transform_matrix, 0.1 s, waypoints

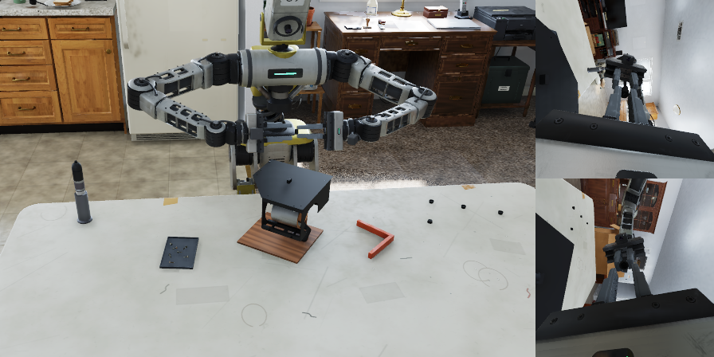R 421 -51 341, 4 100 0, -34 2 94, 25. L 421 -11 340, -4 -100 0, -34 1 94, 14. Base. Camera 1886 -377 1037, -85 16 -49, 17 99 3
right matrix: -0.938 -0.344 0.037 0.421 0.034 0.016 0.999 -0.051 -0.344 0.939 -0.003 0.341; gripper: 0.025
left matrix: 0.939 -0.342 -0.041 0.421 -0.039 0.014 -0.999 -0.011 0.342 0.940 0.000 0.340; gripper: 0.014
base: 0.000 0.000 0.000

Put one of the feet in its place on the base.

right matrix: -0.937 -0.348 0.036 0.418 0.033 0.014 0.999 -0.038 -0.349 0.937 -0.001 0.341
left matrix: 0.938 -0.345 -0.042 0.421 -0.040 0.013 -0.999 -0.010 0.345 0.938 -0.001 0.340; gripper: 0.000
